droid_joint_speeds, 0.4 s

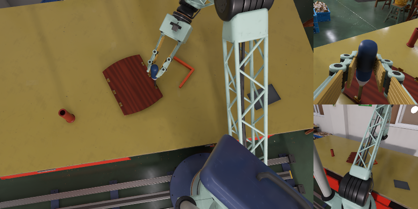R joints -5 44 102 38 87 23, 581 258 203, -68 56 -48, 63 77 0, 35. Torso joints 25. Base. Camera 97 311 1235, 30 -3 -95, -14 -99 -1

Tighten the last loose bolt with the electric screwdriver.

[0.00, 0.01, 0.00, 0.00, 0.00, 0.00, 0.85, 0.000, 0.000, 0.000, 0.000]
